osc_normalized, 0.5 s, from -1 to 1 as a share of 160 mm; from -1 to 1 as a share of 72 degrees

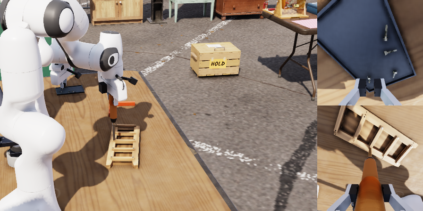R 381 20 220, 1 0 -100, 24 -97 0, 34. L 224 680 31, 0 0 -100, -50 -87 0, 11. Camera 111 -1511 940, 26 86 -43, 96 -28 2

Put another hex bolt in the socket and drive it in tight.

[0.002, 0.003, -0.009, 0.000, 0.000, 0.000, 1.00, -0.001, 0.009, -0.066, 0.000, 0.000, 0.007, 0.71]
